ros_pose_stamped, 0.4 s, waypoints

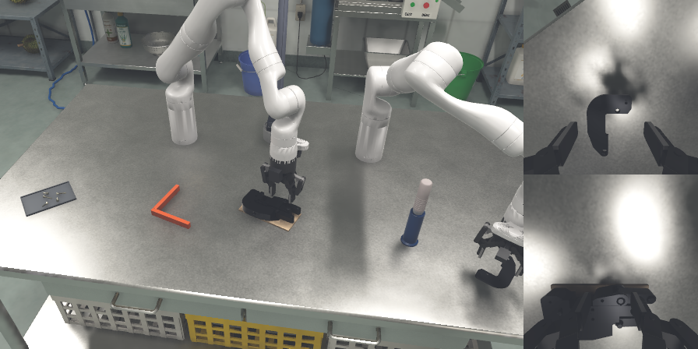R 369 62 59, 0 0 -100, 38 93 0, 55. L 546 637 61, 0 -1 -100, -51 -86 1, 85. Camera 1390 158 978, -76 -12 -64, -15 99 0
right_pose: {position: {x: 0.3689, y: 0.0621, z: 0.0590}, orientation: {x: 0.192, y: 0.981, z: 0.002, w: 0.001}}
right_gripper: {position: 0.0553}
left_pose: {position: {x: 0.5455, y: 0.6373, z: 0.0613}, orientation: {x: 0.964, y: -0.265, z: 0.001, w: 0.003}}
left_gripper: {position: 0.0854}

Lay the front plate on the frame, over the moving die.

right_pose: {position: {x: 0.3717, y: 0.0392, z: 0.0923}, orientation: {x: 0.192, y: 0.981, z: 0.002, w: 0.001}}
